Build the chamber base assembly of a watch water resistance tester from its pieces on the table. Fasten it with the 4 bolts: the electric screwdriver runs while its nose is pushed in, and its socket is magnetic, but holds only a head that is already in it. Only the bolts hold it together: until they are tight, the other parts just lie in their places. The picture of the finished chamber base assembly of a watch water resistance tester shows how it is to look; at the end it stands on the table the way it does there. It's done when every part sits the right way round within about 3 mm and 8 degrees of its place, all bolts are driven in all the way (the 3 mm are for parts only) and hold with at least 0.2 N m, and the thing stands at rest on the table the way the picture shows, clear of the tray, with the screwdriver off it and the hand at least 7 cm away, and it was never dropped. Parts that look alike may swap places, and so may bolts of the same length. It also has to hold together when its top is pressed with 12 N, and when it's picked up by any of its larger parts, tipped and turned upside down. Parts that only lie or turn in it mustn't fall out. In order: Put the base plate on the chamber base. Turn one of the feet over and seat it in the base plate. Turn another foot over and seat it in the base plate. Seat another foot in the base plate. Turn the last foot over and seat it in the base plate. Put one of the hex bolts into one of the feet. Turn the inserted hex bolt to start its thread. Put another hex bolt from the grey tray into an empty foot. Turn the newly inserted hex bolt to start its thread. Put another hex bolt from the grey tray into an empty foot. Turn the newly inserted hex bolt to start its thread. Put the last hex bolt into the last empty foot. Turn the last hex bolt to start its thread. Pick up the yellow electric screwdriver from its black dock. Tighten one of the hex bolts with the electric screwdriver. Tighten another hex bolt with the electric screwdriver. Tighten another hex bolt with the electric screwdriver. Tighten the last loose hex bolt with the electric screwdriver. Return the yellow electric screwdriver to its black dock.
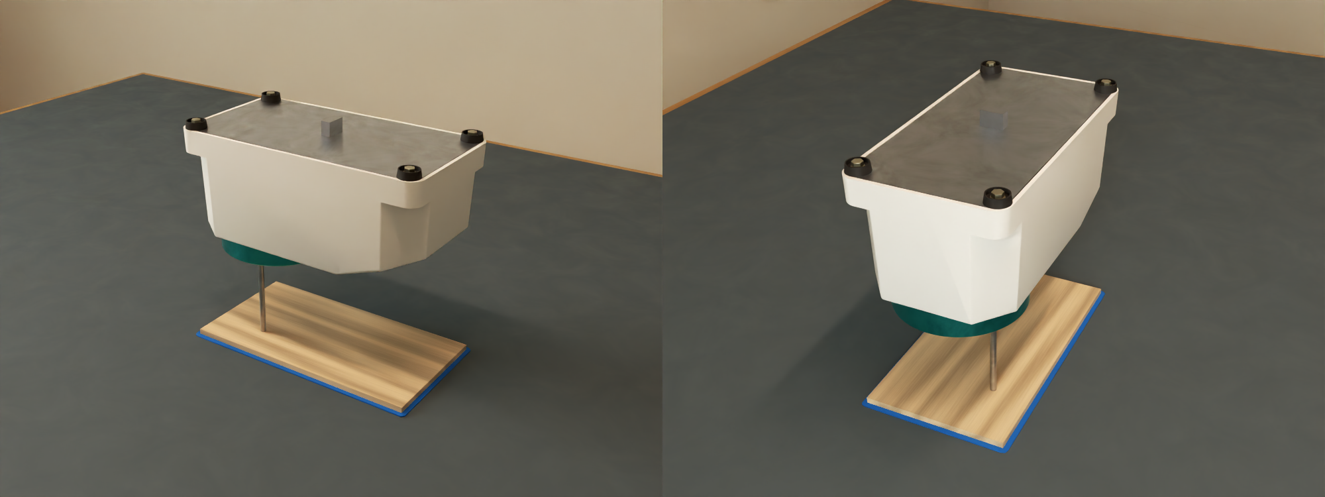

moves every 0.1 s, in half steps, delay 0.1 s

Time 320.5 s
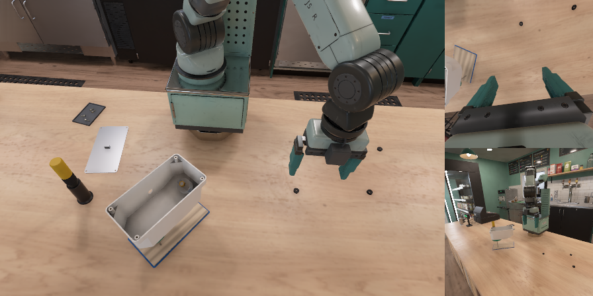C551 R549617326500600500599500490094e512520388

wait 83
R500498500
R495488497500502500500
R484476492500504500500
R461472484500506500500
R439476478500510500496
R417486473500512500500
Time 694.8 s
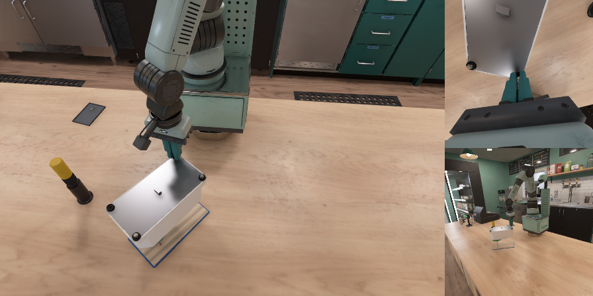C551 R470639355500600500405500531007e500514392

hold
Re508502497
R503500499
R503498499
hold
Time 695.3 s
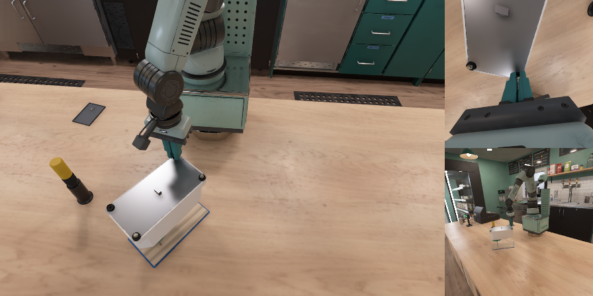C551 R470639355500600500405500531007e501514392

R500496500
hold
hold
R502498501
hold
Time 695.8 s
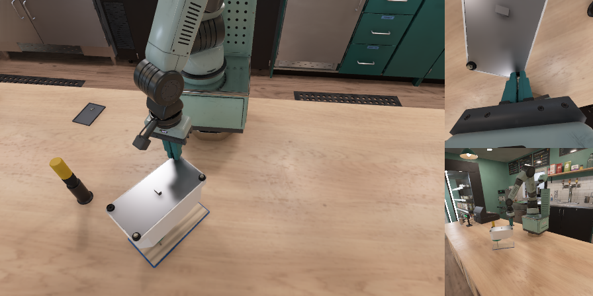C551 R470638355500600500405500531007e501514392

hold
hold
hold
hold
hold
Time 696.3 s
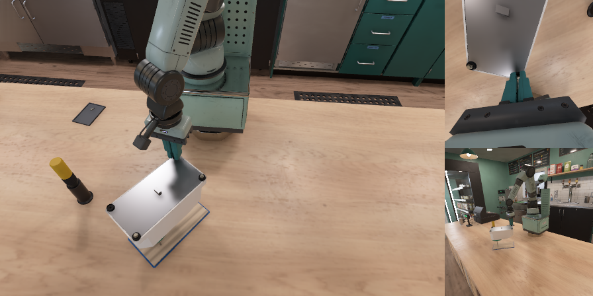C551 R470638355500600500405500531007e501514392

hold
hold
R500498500500500500514
R500498500500500500511
hold
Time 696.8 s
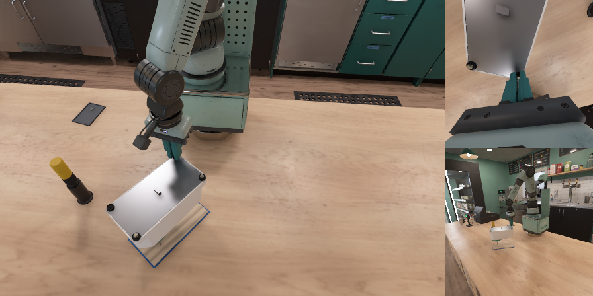C551 R470638355500600500405500531007e501514392

hold
R500500500500488500504
R500500500500464500500
R500500500500440500500
R500500500500420500500
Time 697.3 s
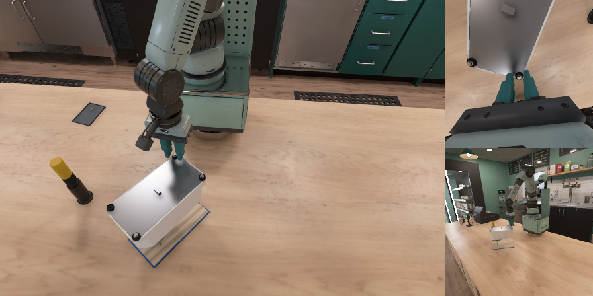C551 R470638355500600500402500519022e500514393

R500500500500416500500
R500500500500430500500
R500500500500452500500
R500500500500478500500
hold
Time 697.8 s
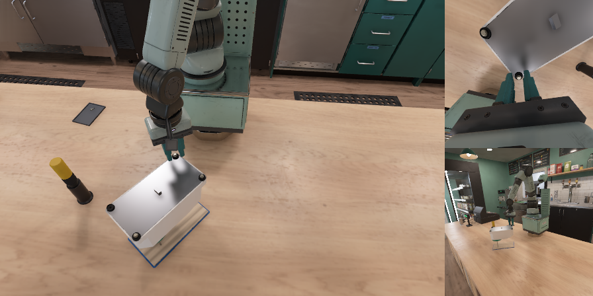C551 R470638355500600500410500457022e494512394

hold
hold
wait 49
R495494502
R485486503
R461488507500504500500
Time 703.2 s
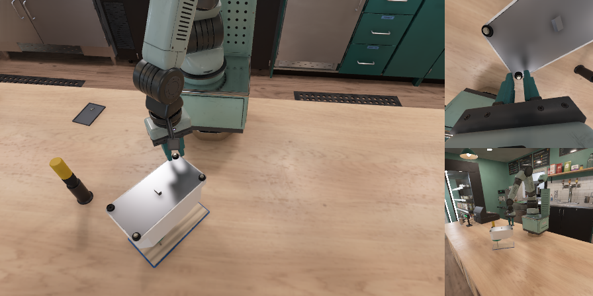C551 R469638355500600500411500455022e494512395

R435498509500506500500
R415506512500510500500
R402508515500514500500
R398508519500516500500
R398508524502516501504
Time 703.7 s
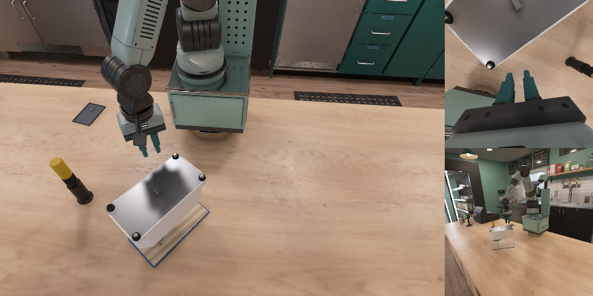C551 R451637358500600500408500462022e486513392

R398508528502518501500
R400510532500518500500
R404512538500518500500
R404514543500520500500
R406514546499522502500
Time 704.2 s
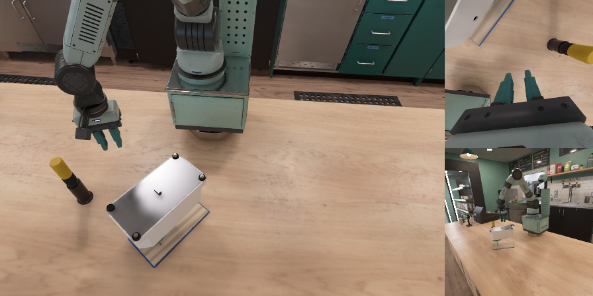C551 R427639365501600500403501476026e471517386

R409512550499522502500
R414512553500522500503
R415514555502522501500
R417516561502522501500
R419516566499524502500
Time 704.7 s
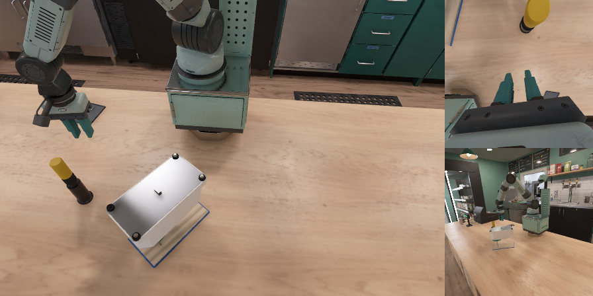C551 R400643379501600500400501498026e454524384

R422516568499524502497
R428518571500522500500
R433524578500522500500
R438526581500522500507
R445528584502522501500
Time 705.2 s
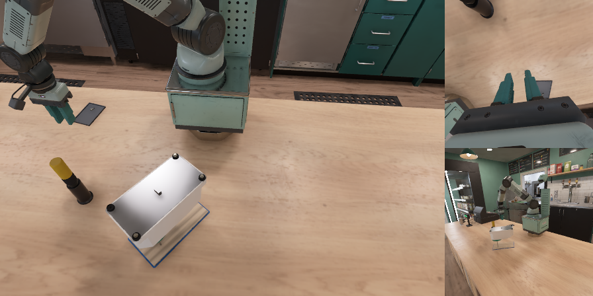C551 R380649398501600500402501519026e436532388

R450530589502522501500
R460534592499520502500
R468540592499518502500
R480544591502518501504
R488548593502518501500
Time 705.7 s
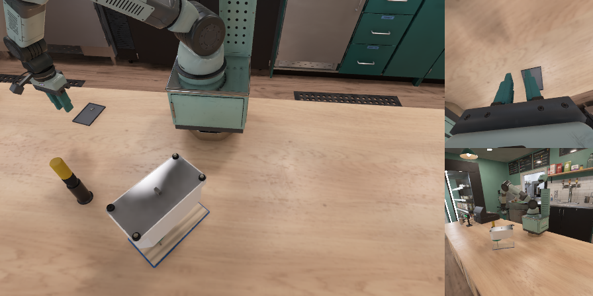C551 R368656420500600500407501536026e419541398

R497558589500516500500
R504566583500514500500
R507564564500512500500
R507562548499510502500
R504550527499508502503
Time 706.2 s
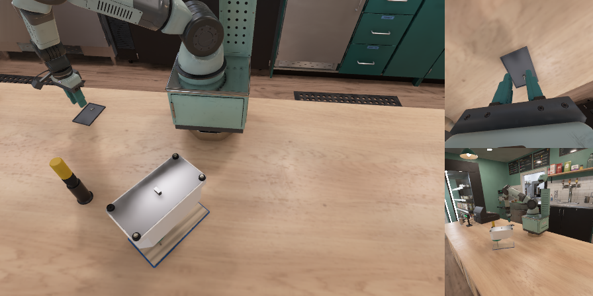C551 R367673444501600500414501550030e406552411

R502538514
R498522504502502501500
R499508502502500501495
R501500498500500500500
hold
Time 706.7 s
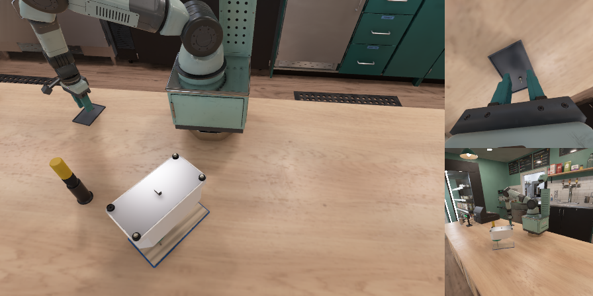C551 R367682448500600500416500554030e403557415

hold
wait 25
R499502502500500500495
R501506503
R501508503500502500495
R501510503500502500495
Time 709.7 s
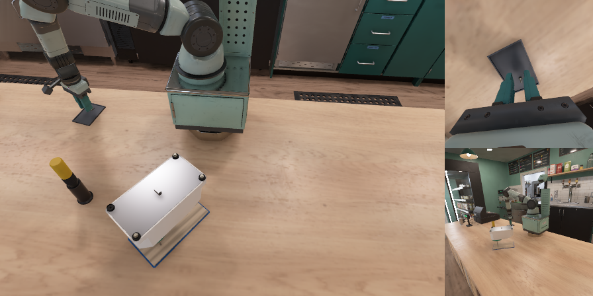C551 R367683448500600500416500554023e402558416

R499510502
R501512503500500500495
R502512501500502500495
R500512500
R499510502
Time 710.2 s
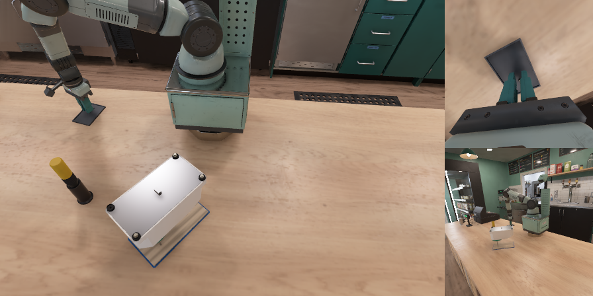C551 R368686449500600500417500555013e401560416

R499510502
R500508500
R500506500
R500504500
R500504500
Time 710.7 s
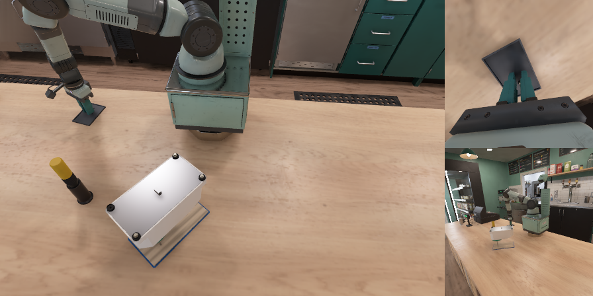C551 R367688449500600500417500555013e400562417

R501504498
R501504498
R500504500
R500500500
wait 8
R500500500500500500487
hold
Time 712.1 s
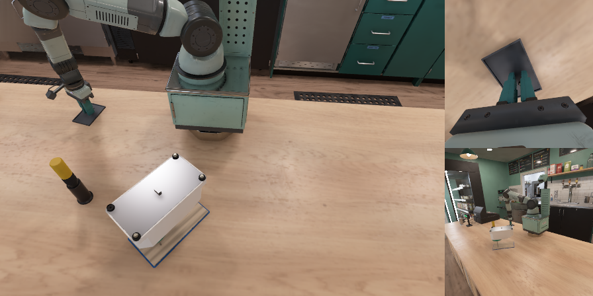C551 R368689449500600500417500555013e400562417

hold
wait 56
R500492500
R500476500500498500500
R501454489497496501500
R505436473494492504500
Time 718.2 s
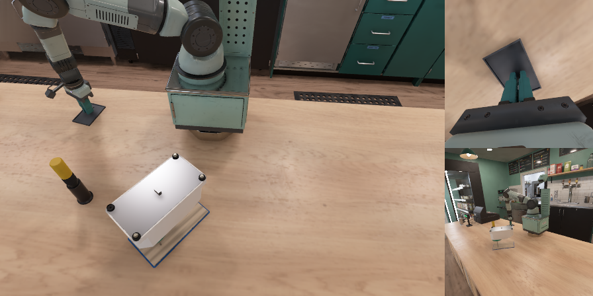C551 R367686449500600500416500555008e401560417

R507428452489490508500
R510426429485486508500
R514430413482482509500
R517436405479478510500
R520442405478478509500
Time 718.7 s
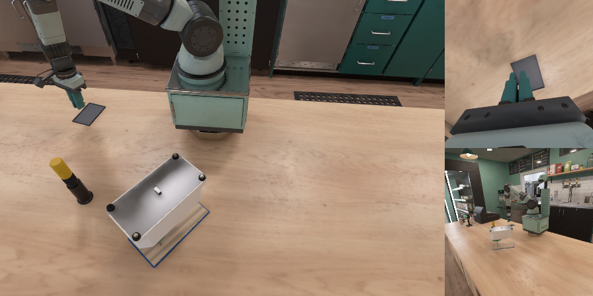C551 R370668434494599489411500545008e411542416

R524444402475476510500
R527446399473476509500
R529452405472476506500
R531454406472474506500
R533458409470474505500
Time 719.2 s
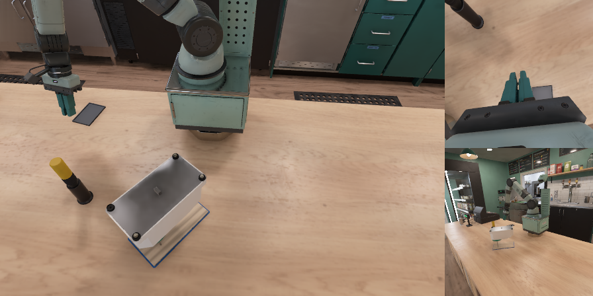C551 R376654410491594468404500527008e422528419

R534460412471476503500
R536462413470476502500
R540464413470474501500
R543464412471474499500
R544462415471474499500
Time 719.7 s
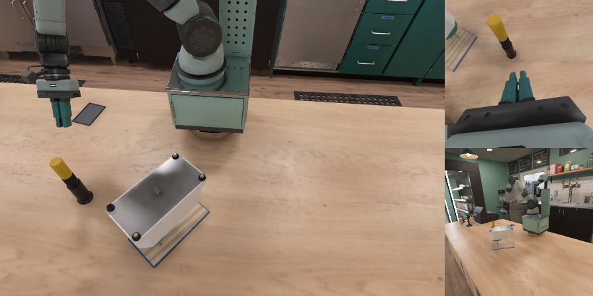C551 R385643386498582442400500504008e427524421

R547462418471476496500
R551466418471476494500
R553468415471474494500
R555470416471474494500
R557468415472474493500
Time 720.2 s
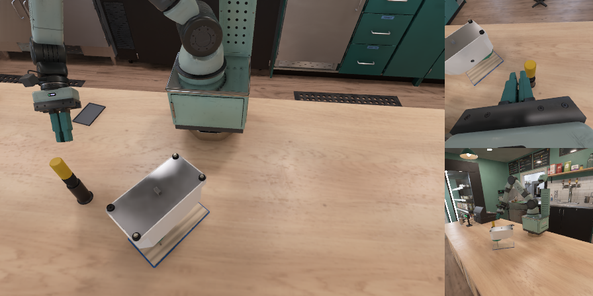C551 R399633361518562424402501478008e426525419

R561466412471474490500
R565466412474476489500
R569470414475478487500
R568476416477478488500
R573486420479478489500
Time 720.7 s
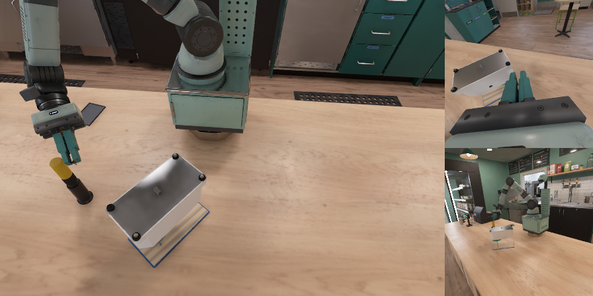C551 R416624338541540418410501456008e423530412

R576498422480482490500
R570514435485486490500e476546463
R556530452488488492500
R535538471492492494500
R516536486
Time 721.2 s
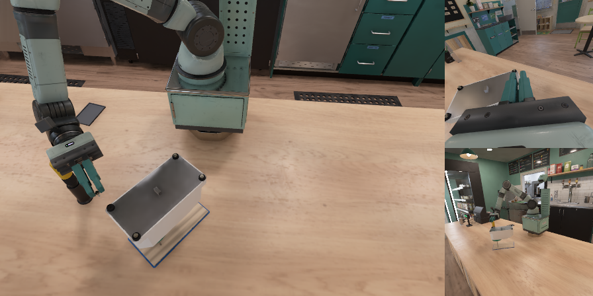C551 R434624320556523421418501442008e418541401

R505526498498498499500
hold
R499504502
hold
hold
hold
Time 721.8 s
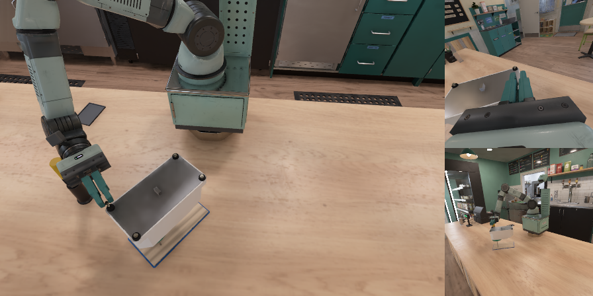C551 R437631317559519422420501440008e414547398

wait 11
R500502500
R501506498
R501510498
R500510500
hold
R500502500
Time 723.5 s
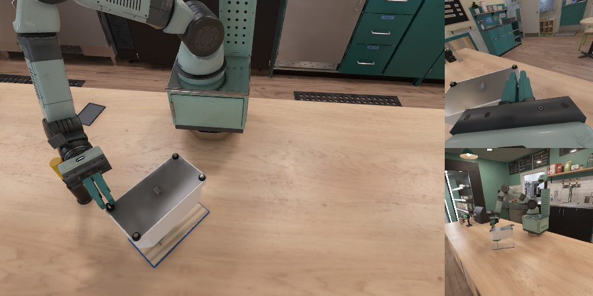C551 R437633317559519422420501440008e414548398

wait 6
R499500502
hold
R497500501
hold
hold
hold
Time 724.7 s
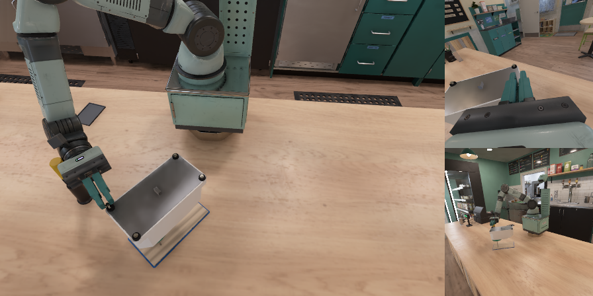C551 R437633317559519422420501440008e414548398

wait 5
R500502500
R500504500
hold
R500502500
R500504500
hold
hold
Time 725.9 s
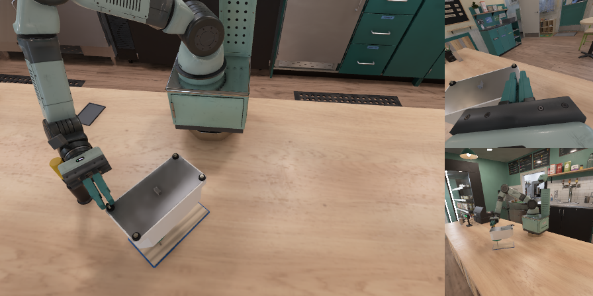C551 R437633317559519422420501440008e413549398

R500504500502500501500
hold
hold
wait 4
R500502500
hold
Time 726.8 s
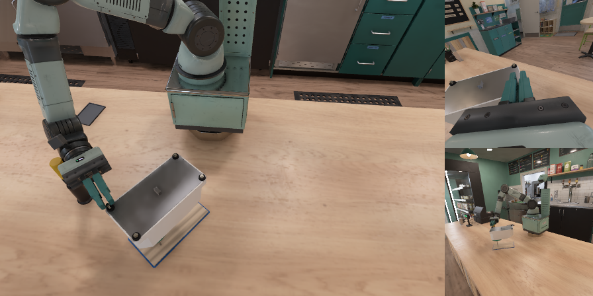C551 R437633317559519422420501440008e413549398

hold
R500504500
hold
hold
hold
R500502500
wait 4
Re508498488
hold
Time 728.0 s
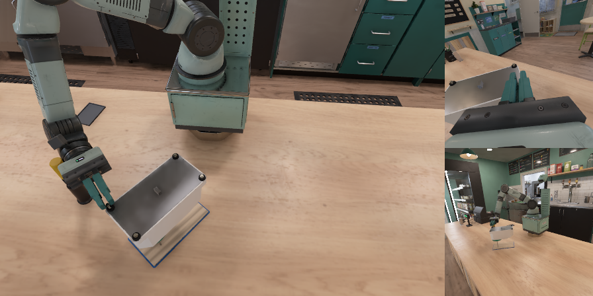C551 R437633317559519422420501440008e414549398

hold
hold
hold
hold
hold
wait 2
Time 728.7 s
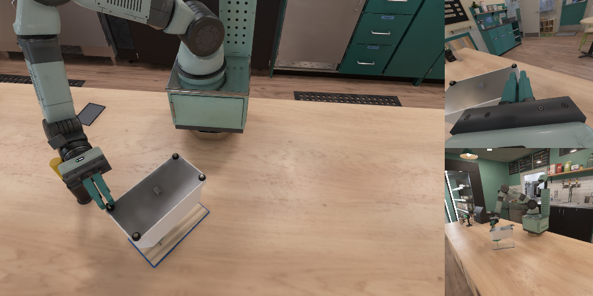C551 R437633317559519422420501440008e415548396

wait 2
R503502499
R503500499
R504500500
R502500501
R499500502
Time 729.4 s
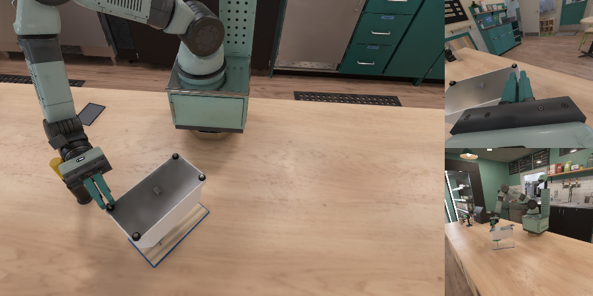C551 R437634317559520422420501440008e415548396

R498500504
R497500501
hold
R496500498
hold
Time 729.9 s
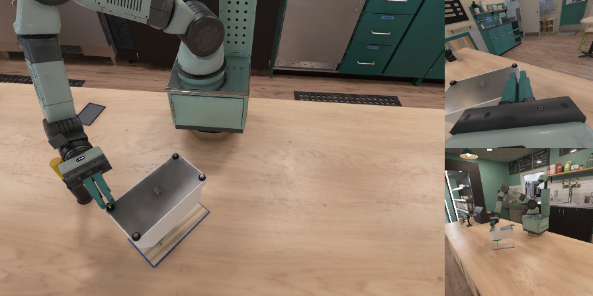C551 R437634318559520422420501440008e415548396

R499502497
hold
R503502499
hold
R504500502
hold
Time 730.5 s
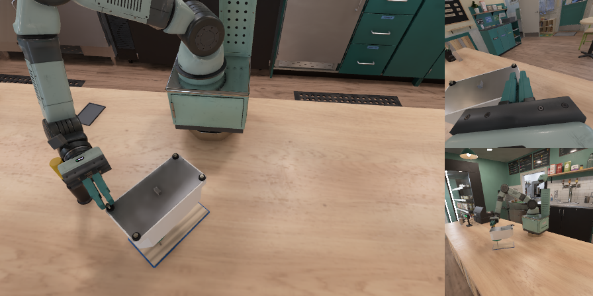C551 R437633317559519422420501440008e415548396

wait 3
R498502499
hold
R500504500
hold
hold
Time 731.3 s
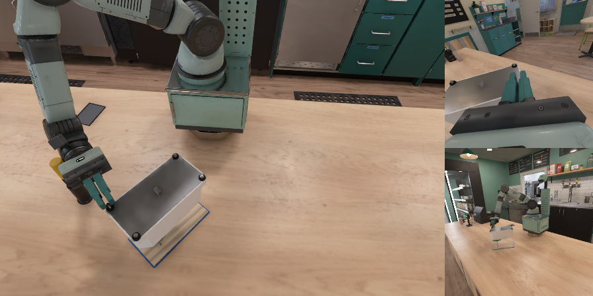C551 R437634318559520422420501440008e414549396

hold
R500502500
hold
R500504500
hold
R500504500
